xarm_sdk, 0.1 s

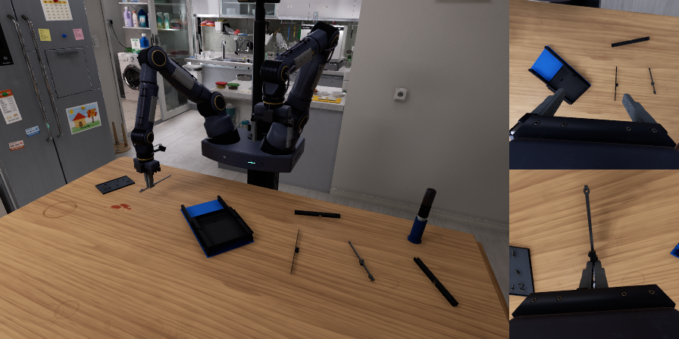R 417 -324 58, 0 0 -100, 16 99 0, 3. L 411 219 354, 0 0 -100, 0 100 0, 110. Base. Camera 1301 503 723, -83 -32 -46, -37 93 3
right.set_servo_cartesian([417.1, -324.0, 57.6, 179.9, 0.3, 170.7])
right.set_gripper_position(26)
left.set_servo_cartesian([410.6, 219.1, 353.9, -180.0, -0.2, 179.8])
left.set_gripper_position(850)
base.move(0.0, 0.0, 0.0)

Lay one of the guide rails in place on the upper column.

right.set_servo_cartesian([428.8, -303.6, 84.2, 179.9, 0.2, 162.7])
right.set_gripper_position(3)
left.set_servo_cartesian([408.4, 267.7, 327.6, -180.0, -0.1, 179.8])
